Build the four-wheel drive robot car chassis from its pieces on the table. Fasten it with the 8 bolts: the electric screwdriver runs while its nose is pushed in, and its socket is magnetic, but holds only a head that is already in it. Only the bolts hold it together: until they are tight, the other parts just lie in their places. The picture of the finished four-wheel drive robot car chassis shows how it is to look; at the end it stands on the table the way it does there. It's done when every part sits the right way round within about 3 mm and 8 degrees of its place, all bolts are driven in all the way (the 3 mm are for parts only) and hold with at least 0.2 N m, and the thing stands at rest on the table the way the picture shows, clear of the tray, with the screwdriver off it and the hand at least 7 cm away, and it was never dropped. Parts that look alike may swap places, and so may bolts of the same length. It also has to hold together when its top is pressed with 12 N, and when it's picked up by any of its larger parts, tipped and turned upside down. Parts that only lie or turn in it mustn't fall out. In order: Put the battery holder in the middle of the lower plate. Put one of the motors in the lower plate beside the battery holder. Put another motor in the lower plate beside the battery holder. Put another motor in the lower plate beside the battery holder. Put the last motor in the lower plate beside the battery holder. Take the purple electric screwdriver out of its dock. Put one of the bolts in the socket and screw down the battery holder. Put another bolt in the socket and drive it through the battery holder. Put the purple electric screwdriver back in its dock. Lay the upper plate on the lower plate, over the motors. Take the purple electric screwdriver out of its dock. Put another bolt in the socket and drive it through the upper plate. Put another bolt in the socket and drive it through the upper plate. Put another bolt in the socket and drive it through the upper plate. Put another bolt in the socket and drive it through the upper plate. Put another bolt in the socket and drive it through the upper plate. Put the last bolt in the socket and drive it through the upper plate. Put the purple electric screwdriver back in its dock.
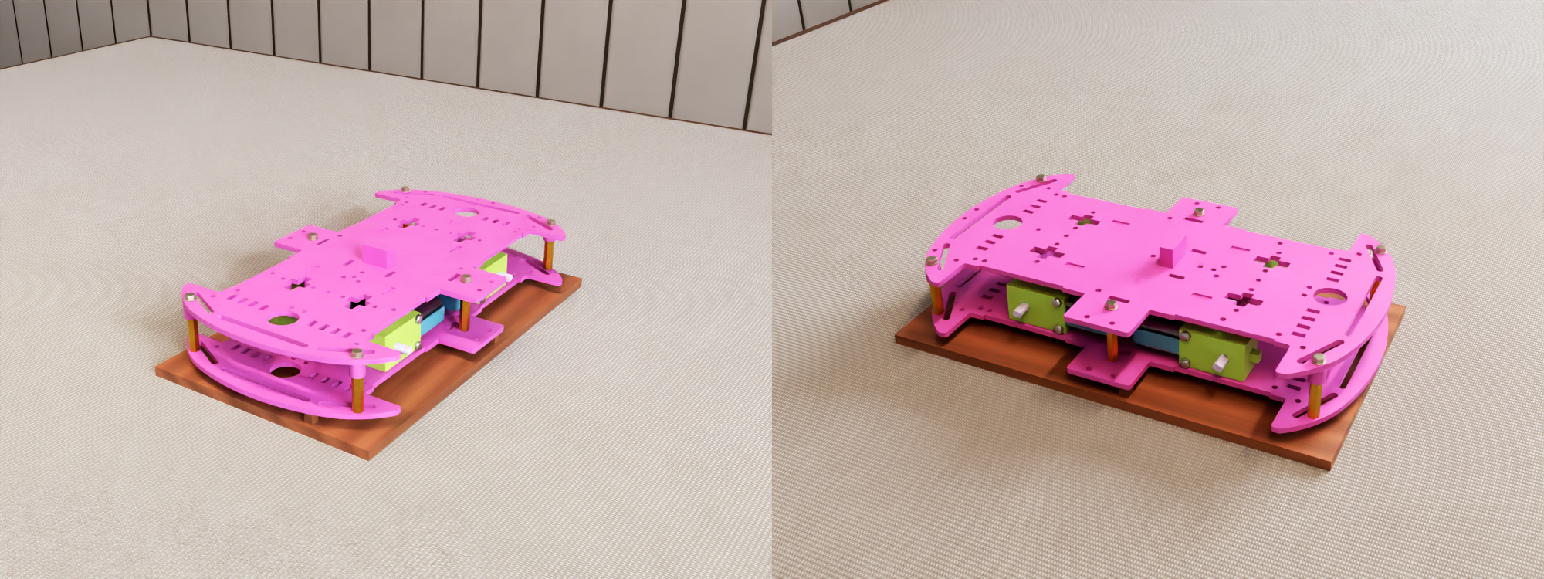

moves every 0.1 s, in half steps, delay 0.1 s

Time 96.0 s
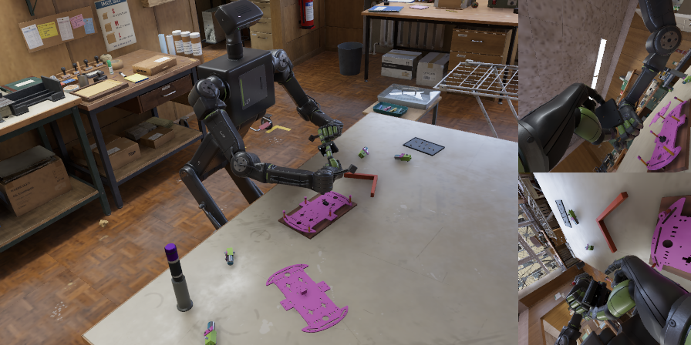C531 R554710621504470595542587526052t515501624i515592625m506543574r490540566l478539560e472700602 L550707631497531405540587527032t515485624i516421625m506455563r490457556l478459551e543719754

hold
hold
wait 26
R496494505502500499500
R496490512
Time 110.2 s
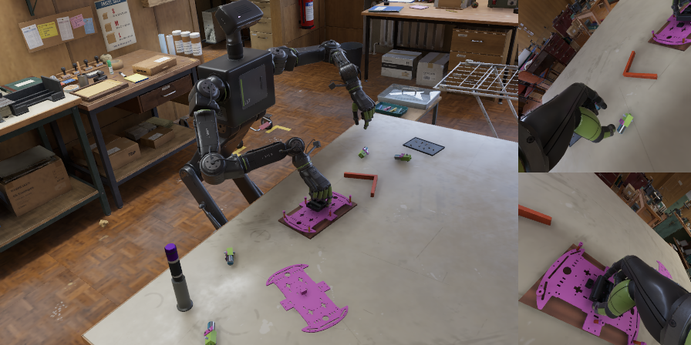C531 R537737587499600500568501427033t515512624i515576625m506545563r490543556l478542551e445693586 L592709682499600500450500587022t515479625i515428626m506457574r490460566l479461559e574659779

hold
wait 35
R497500499
R497504492498502501500
R497508488497502502500
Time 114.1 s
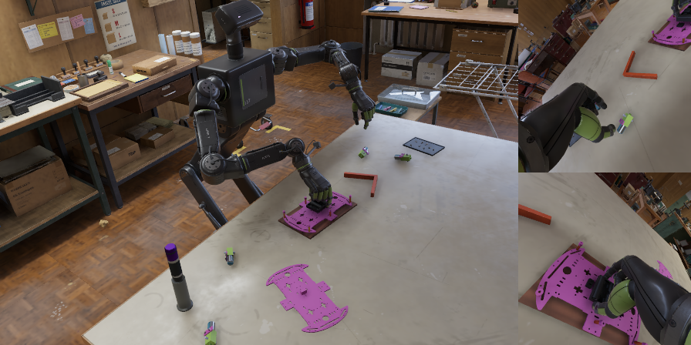C531 R537737587499600500568501426033t515512624i515576625m506545563r490543556l478542551e445693586 L592709682499600500450500587022t515479625i515428626m506457574r490460566l479461559e574659779

R497506492
hold
hold
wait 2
Rt502518498
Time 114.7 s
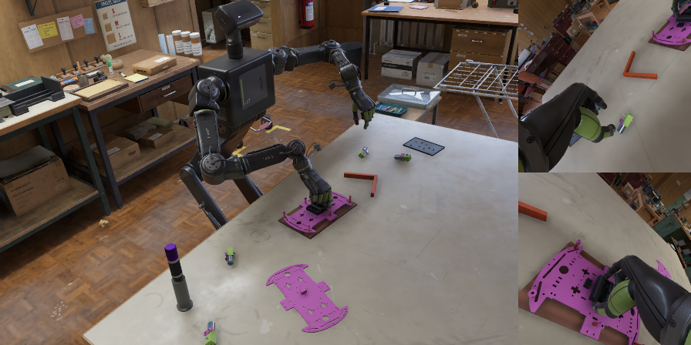C531 R537739585498600499567500426033t515512624i515576625m506545563r490543556l478542551e445693586 L592709682499600500450500587022t515479625i515428626m506457574r490460566l479461559e574659779

hold
hold
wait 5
Rt500518498
hold
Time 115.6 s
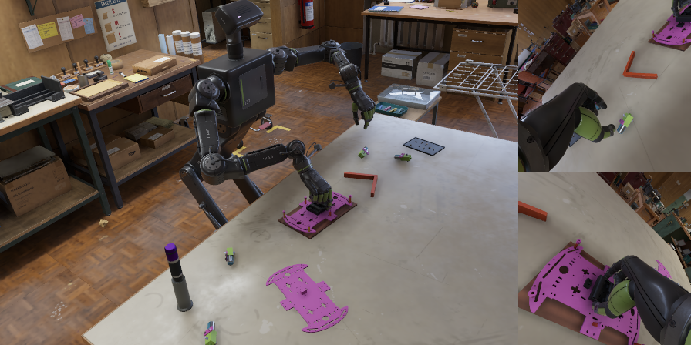C531 R537739585498600499567500426033t515512624i515576625m506545563r490543556l478542551e445693586 L592709682499600500450500587022t515479625i515428626m506457574r490460566l479461559e574659779

hold
hold
hold
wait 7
R498498501497500499500e502494496
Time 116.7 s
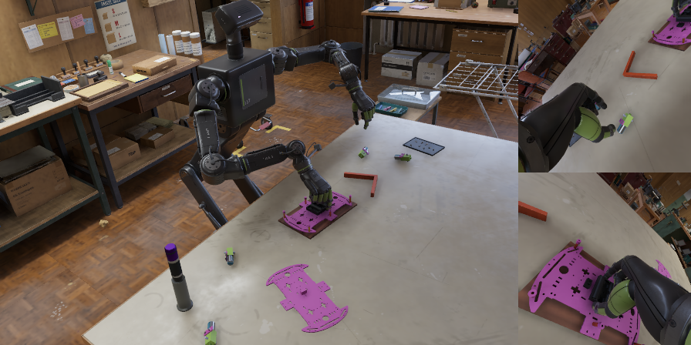C531 R537739585498600499567500426033t515512624i515576625m506545563r490543556l478542551e445693586 L592709682499600500450500587022t515479625i515428626m506457574r490460566l479461559e574659779

hold
R498498501
R498502501
R497504502
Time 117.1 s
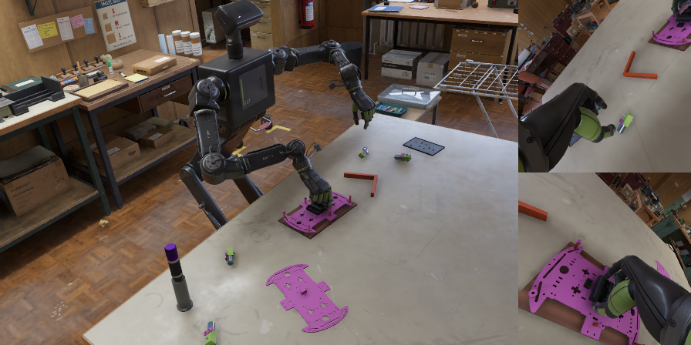C531 R537739586499600498567499426033t515512624i515576625m506545563r490543556l478542551e446692586 L592709682499600500450500587022t515479625i515428626m506457574r490460566l479461559e574659779

R497502502
R497502502t501518498
R497502502
hold
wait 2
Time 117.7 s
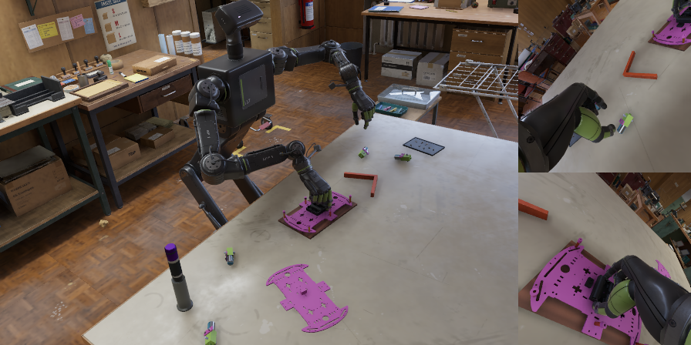C531 R537740586499600498567499426033t515512624i515577626m506545563r490543556l478542551e445693586 L592709682499600500450500587022t515479625i515428626m506457574r490460566l479461559e574659779

hold
hold
Rt502518498
hold
hold
Ri502482497
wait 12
R497500499
R498500497
hold
R498500501500498500500
R498500501
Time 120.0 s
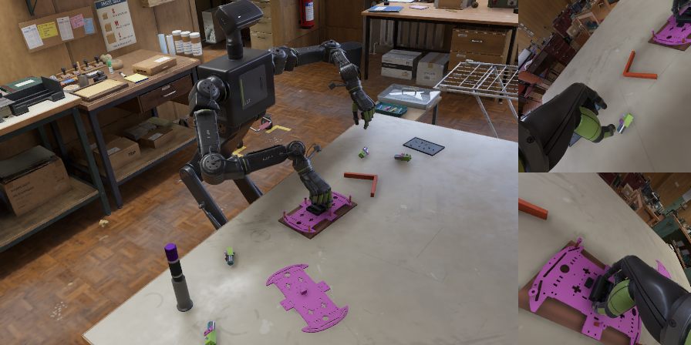C531 R537740585499600498567499426033t515512624i515576626m506545563r490543556l478542551e445693586 L592709682499600500450500587022t515479625i515428626m506457574r490460566l479461559e574659779

R500498500
R498498501502504499500
hold
R497500502500502500500
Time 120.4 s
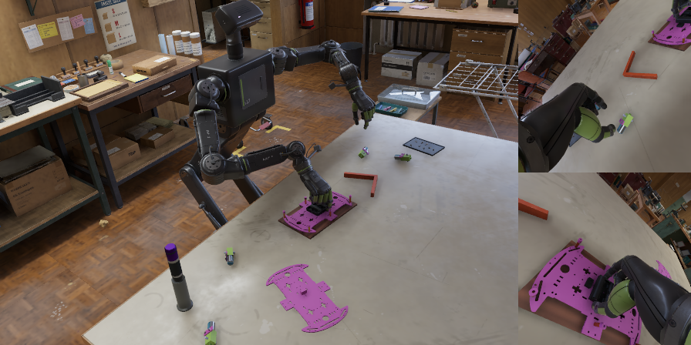C531 R537740586499600498567499426033t515512624i515577626m506545563r490543556l478542551e445693586 L592709682499600500450500587022t515479625i515428626m506457574r490460566l479461559e574659779

Rt501518498
R497500502500496500500
R497500499
R499500498
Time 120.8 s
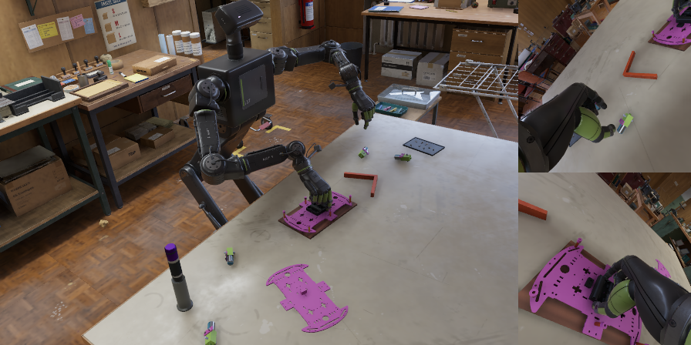C531 R537740586499600498567499426033t515513624i514577626m506545563r490543556l478542551e445693586 L592709682499600500450500587022t515479625i515428626m506457574r490460566l479461559e574659779

R500500500500502500500
R500500500
hold
hold
